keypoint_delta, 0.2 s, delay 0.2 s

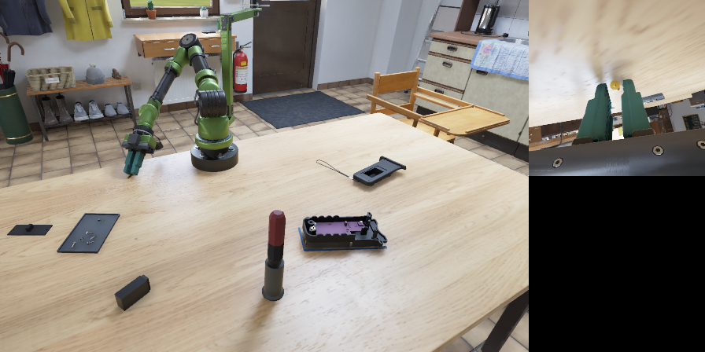R -423 565 950, -15 64 -75, 97 -6 -24, 16. Camera 584, 2 52 86, 100 -3 0

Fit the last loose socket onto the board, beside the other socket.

R500498500515499496484501504
